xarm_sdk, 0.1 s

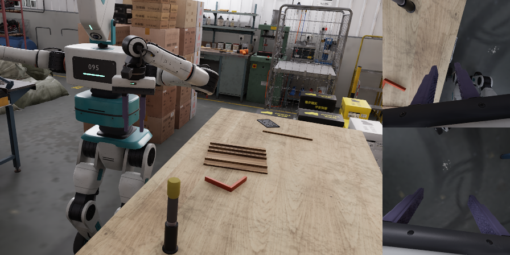R 407 -346 309, -1 0 -100, 67 74 0, 100. L 431 317 307, -1 0 -100, 31 -95 0, 38. Base. Camera 1325 732 678, -91 -23 -35, -27 96 7
right.set_servo_cartesian([407.3, -346.3, 308.8, -179.8, -0.4, 138.1])
right.set_gripper_position(661)
left.set_servo_cartesian([431.3, 316.6, 307.0, -179.9, 0.4, 18.1])
left.set_gripper_position(251)
base.move(0.0, 0.0, 0.0)

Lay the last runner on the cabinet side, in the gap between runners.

right.set_servo_cartesian([415.9, -334.9, 308.8, -179.8, -0.4, 139.6])
left.set_servo_cartesian([423.8, 328.5, 307.0, -179.9, 0.4, 19.6])
base.move(-2.7, 0.0, 0.0)
